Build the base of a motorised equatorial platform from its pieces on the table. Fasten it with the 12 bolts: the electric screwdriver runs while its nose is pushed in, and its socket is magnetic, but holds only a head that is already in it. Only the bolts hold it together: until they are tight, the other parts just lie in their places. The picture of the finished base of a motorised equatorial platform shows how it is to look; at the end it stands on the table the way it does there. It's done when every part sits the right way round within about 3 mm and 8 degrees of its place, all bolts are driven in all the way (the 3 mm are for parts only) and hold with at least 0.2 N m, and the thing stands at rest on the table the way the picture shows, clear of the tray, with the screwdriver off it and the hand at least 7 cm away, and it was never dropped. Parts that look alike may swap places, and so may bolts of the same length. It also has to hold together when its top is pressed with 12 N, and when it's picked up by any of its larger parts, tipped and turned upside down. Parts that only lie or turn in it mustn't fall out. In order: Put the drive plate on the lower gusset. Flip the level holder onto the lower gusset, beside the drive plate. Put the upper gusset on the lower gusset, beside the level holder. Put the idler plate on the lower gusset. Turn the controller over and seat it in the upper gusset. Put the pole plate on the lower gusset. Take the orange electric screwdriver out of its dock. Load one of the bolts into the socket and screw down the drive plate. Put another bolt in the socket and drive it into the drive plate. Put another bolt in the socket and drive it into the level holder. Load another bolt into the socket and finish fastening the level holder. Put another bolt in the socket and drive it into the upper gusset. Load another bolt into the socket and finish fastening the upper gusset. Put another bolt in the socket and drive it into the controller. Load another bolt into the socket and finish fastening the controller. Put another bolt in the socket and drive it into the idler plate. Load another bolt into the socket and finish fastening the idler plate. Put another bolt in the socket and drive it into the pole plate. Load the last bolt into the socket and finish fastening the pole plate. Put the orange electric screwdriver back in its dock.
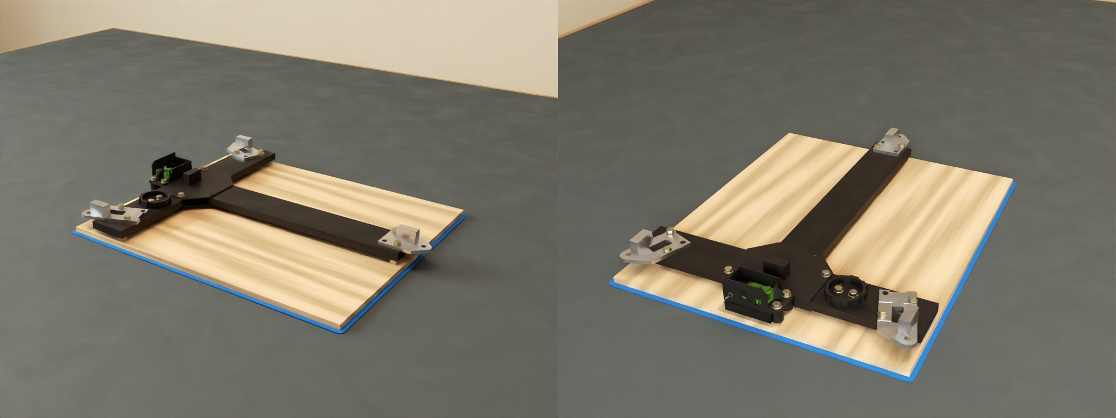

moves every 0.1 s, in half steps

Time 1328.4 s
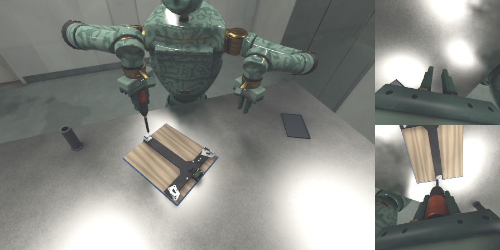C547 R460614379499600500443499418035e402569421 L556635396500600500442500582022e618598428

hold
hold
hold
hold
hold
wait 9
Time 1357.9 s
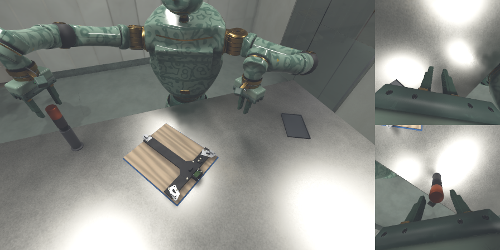C547 R385607368498600500466499406060e379575436 L556635396500600500442500582022e618598428

R486430518
R474444534
R458466551
R453484556e466490552
R462490545
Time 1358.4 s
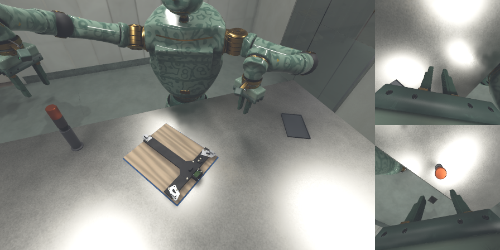C547 R377595378498600499466499406060e376568445 L555635396500600500442500582022e618598428

R479494529
hold
hold
R500498500
hold
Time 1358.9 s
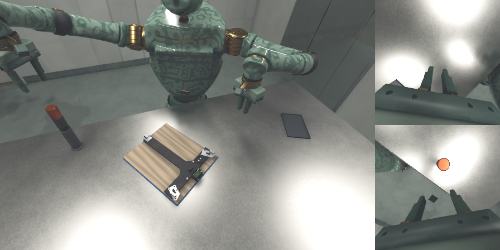C547 R374594382498600500466499406060e374568448 L556635396500600500442500582022e618598428

hold
hold
hold
hold
hold
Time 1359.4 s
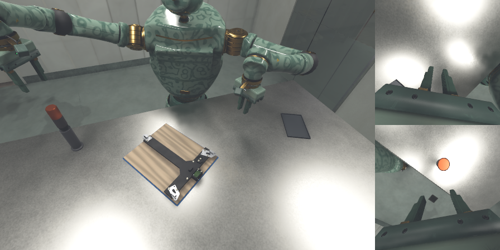C547 R374594382498600500466499406060e374568448 L555635396500600500442500582022e618598428

hold
hold
hold
hold
hold
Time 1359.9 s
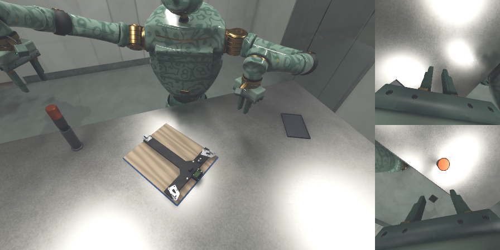C547 R374594382498600500466499406060e374568448 L555635396500600500442500582022e618598428

done
